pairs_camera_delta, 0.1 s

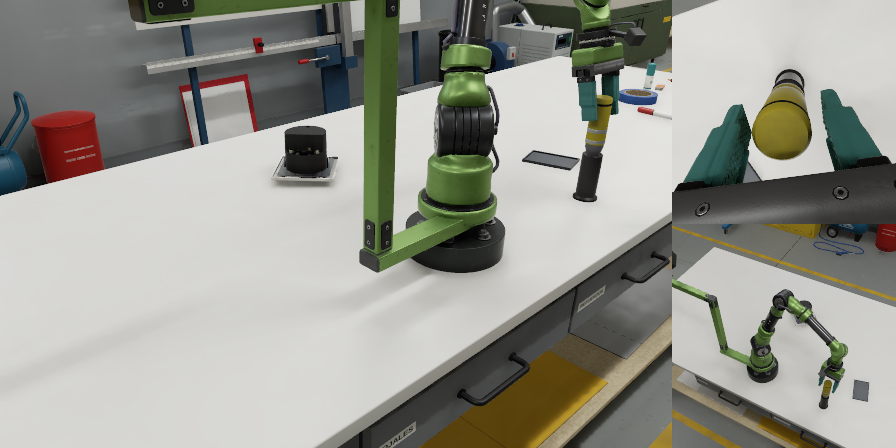R 513 -219 1160, 16 96 25, -82 27 -50, 58. Camera 1269, -2 -90 -44

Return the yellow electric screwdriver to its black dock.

position x=-3 y=-25 z=-9 rotation rx=-0.2 ry=+0.0 rz=+0.1
